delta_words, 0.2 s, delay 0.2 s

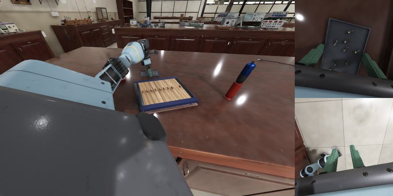R 277 378 -452, 0 100 0, 0 0 -100, 31. L 22 367 743, 26 97 2, 9 0 -100, 96. Base. Head 70 41. Camera 381, 0 65 76, 100 0 0

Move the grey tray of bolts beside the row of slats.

R right 0 L left 2 up 26 near 3 tipaway 0 close 10 B500500500
